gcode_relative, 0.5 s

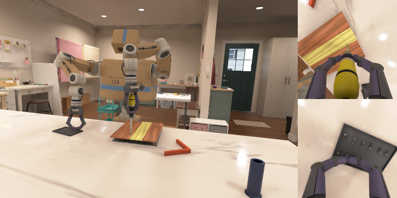R 429 -170 10, 10 1 -99, 15 -99 0, 0, tips 0 -8 130, 0 6 130. L 465 193 170, 0 4 -100, 91 -42 -2, 25, tips 0 21 145, 0 -20 146. Base. Camera 1327 492 378, -96 -23 -16, -24 97 4

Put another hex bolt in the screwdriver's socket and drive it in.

T1 G91 G1 X0.0 Y0.0 Z0.0 A0.0 B0.0 C0.0 S0.1
T2 G91 G1 X-0.2 Y0.0 Z-1.4 A0.0 B0.0 C0.0 S9.7
